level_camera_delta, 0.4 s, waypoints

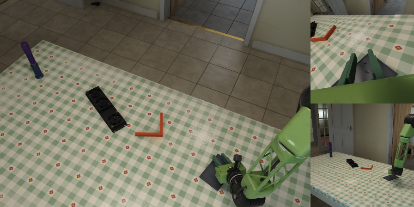R 278 1045 541, -24 44 87, 97 2 26, 31. Base. Camera 1084, 0 78 63, 100 0 0

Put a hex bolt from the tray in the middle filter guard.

R501512500500503500484
